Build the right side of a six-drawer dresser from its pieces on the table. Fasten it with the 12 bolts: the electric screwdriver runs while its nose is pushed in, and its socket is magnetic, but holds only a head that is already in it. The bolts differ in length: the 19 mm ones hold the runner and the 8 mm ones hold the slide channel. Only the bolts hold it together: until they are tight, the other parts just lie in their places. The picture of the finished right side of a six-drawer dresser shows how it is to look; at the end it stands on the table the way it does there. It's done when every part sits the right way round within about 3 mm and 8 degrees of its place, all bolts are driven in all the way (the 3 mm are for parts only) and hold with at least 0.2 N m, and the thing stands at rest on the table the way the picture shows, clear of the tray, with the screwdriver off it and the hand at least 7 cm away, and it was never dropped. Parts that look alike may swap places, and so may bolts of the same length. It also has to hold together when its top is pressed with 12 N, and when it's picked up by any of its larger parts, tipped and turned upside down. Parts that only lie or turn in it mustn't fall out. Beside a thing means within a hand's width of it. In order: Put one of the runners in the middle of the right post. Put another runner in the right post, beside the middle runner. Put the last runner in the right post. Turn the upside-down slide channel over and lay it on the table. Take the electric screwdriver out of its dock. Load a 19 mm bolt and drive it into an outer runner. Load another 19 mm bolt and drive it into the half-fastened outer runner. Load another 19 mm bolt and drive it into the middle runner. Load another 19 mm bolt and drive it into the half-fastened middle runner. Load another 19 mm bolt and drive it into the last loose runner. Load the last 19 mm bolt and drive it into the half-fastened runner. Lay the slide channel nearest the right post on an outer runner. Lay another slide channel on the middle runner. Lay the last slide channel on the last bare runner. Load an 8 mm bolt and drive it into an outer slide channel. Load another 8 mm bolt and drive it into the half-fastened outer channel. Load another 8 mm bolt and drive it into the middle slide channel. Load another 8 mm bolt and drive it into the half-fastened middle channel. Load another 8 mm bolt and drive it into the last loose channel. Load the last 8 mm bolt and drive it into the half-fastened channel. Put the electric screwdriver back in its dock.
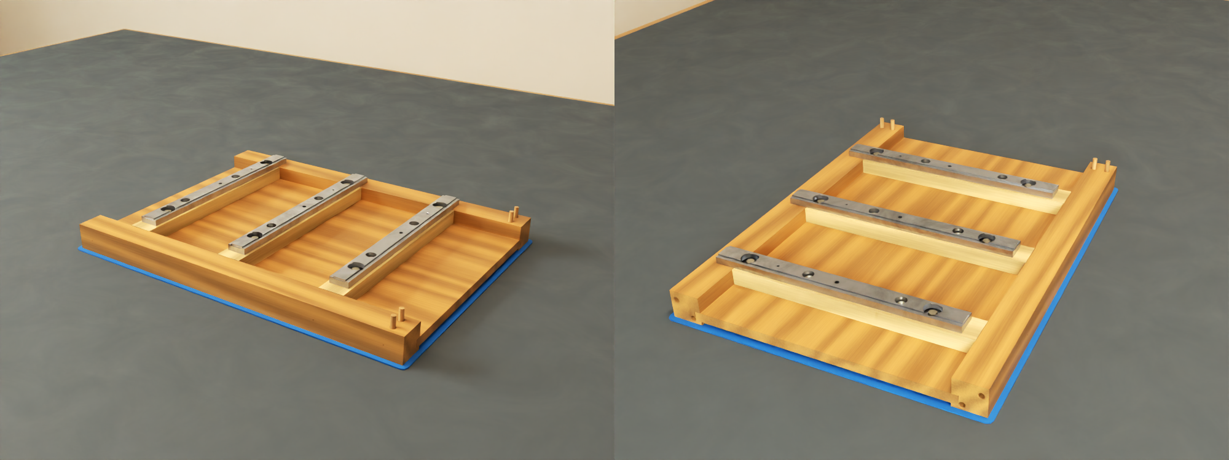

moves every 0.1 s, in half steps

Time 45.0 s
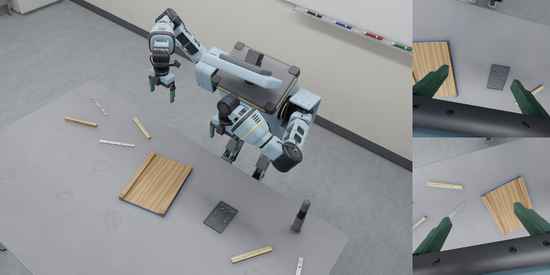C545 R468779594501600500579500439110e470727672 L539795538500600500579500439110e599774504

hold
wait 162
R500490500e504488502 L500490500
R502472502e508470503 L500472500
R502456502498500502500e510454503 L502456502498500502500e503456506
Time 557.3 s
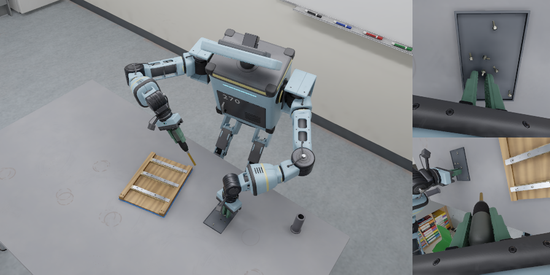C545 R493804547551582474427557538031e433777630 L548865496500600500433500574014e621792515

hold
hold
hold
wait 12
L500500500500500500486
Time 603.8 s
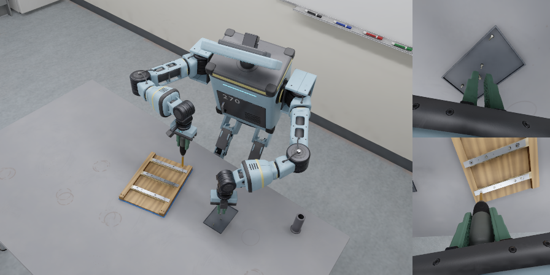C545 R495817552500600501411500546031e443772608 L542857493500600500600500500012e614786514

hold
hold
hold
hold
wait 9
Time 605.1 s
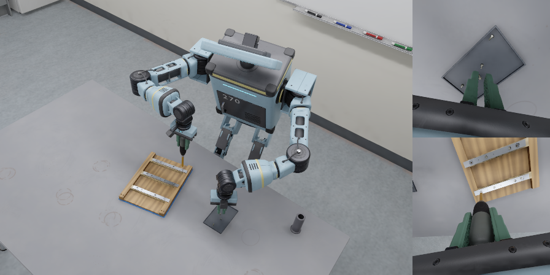C545 R495817552500600501411500546031e443772608 L542857493500600500600500500012e614786514

hold
hold
hold
hold
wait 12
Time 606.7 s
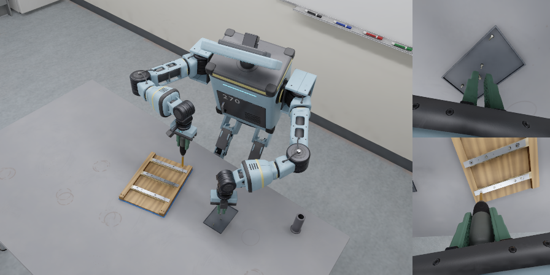C545 R495817552500600501411500546031e443772608 L542857493500600500600500500012e614786514

R502510500
R502528498
R500530500
R500518500
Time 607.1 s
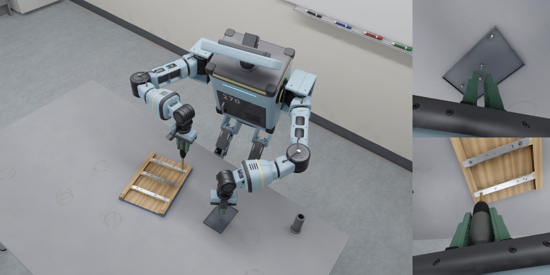C545 R495822552500600501411500546031e443775608 L542857493500600500600500500012e614786514

R500506500
R502502500
hold
R500500500
R500502500
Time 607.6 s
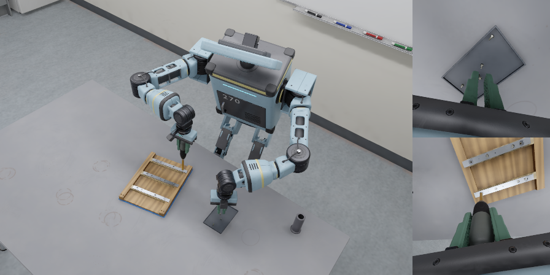C545 R496823552500600501411500546031e443775608 L542857493500600500600500500012e614786514

hold
R500500500
R500500500
R500502502
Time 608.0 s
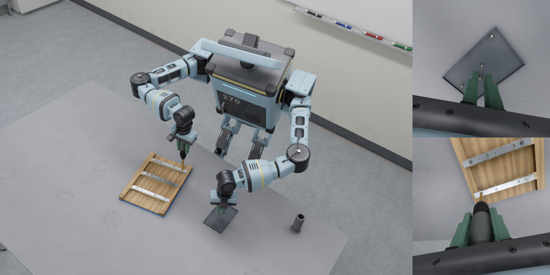C545 R496824552500600501411500546031e443776608 L542857493500600500600500500012e614786514

R500502502
R500502500
hold
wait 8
L500502502
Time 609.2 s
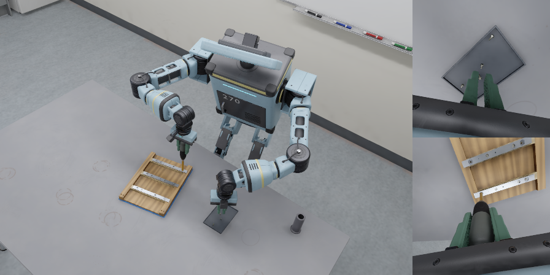C545 R496825552500600501411500546031e443776609 L542857493500600500600500500012e614786514

L500506502
L500510504
R500500500 L500510504
L500510504
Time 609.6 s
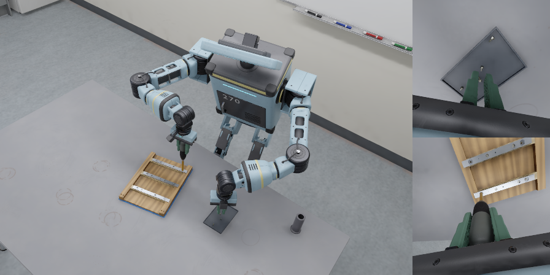C545 R496825552500600501411500546031e443776609 L541859494500600500600500500012e614787515

L500512502
R500500500 L500512500
L500512500
R500500500 L500512500
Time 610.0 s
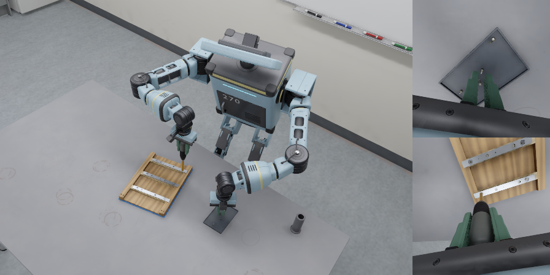C545 R496825552500600501411500546031e443776609 L541862494500600500600500500012e613788515

R502500500 L500512500
R502502500 L500510500
R500506500 L500506500
R500510500 L500504500
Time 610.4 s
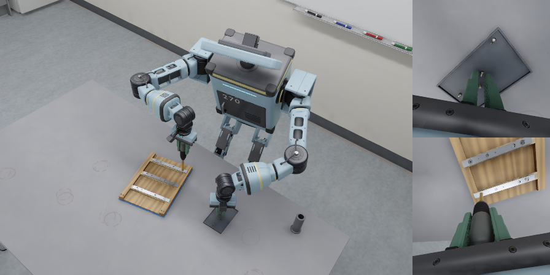C545 R496825552500600501411500546031e444776608 L541864494500600500600500500012e613789515

R500512500
L500502500
R500508500 L500502498
L500504498
